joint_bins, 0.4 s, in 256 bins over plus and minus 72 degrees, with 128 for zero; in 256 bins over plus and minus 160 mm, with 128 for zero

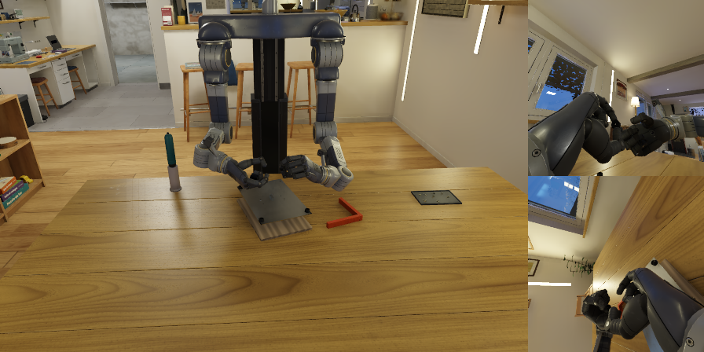R joints 17 2 -9 89 78 -68 34, 465 -33 188, -4 99 14, 86 10 -49, 15, tips 17 26 107, 17 67 108, 6 44 74, -10 40 66, -22 39 60. L joints 5 9 -5 65 120 -76 -81, 462 -3 186, 6 -98 -16, -53 10 -84, 5, tips 17 -32 106, 18 -60 108, 7 -44 69, -10 -41 61, -21 -40 55. Torso joints 620. Base. Camera 1495 -88 677, -90 3 -44, 4 100 -2

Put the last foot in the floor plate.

128 128 128 128 128 128 128 41 128 128 128 128 128 128 128 128 128 128 128 128 128 128 128 124 131 126 125 131 129 125 7 128 128 128 128 128 128 128 128 128 128 128 128 128 128 128 128 128 128 128
